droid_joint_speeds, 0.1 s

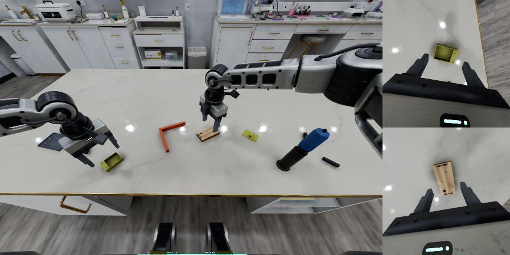R joints 93 20 -109 79 -83 73 -63, 499 -81 835, 0 0 -100, -86 -51 0, 66. L joints 90 74 -105 121 -98 77 -80, 353 310 834, 0 0 -100, -79 61 0, 82. Torso joints 360. Base. Head 0 48. Camera 119 0 1232, 67 0 -74, 0 -100 0

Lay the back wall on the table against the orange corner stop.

[-0.10, -0.04, -0.03, -0.11, -0.05, -0.07, -0.04, 0.40, 0.00, 0.00, 0.00, 0.00, 0.00, 0.00, 0.00, 0.25, 0.000, 0.000, 0.000, 0.00, 0.00, 0.00]
